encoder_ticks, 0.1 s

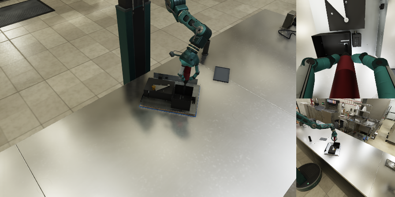R joints 16 43 44 -41 -78 -99, 573 -215 164, -2 -2 -100, 2 100 -2, 28, tips 0 -22 152, 20 11 152, -20 11 152. Torso joints 798. Base. Camera 1154 -1002 932, -54 48 -69, 67 74 0
2225,2534,2546,1581,1157,919,28,0,-22,152,20,11,152,-20,11,152,798,0,0,2048

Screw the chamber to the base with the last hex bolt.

2225,2534,2545,1581,1158,920,14,0,2,139,-12,-7,130,12,-7,129,798,0,0,2048
